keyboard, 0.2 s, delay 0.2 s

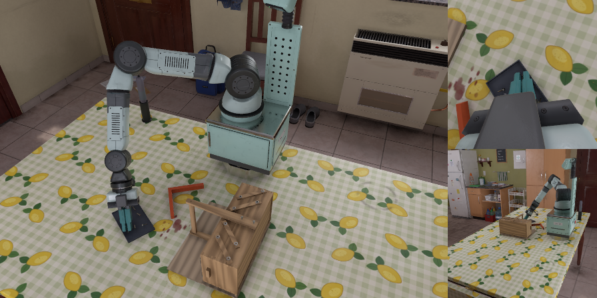R -335 951 736, 9 82 -57, -99 0 -15, 6. Camera 1735, -1 64 76, 100 2 0

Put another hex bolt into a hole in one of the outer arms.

> d11 r30 s1 i2 x6
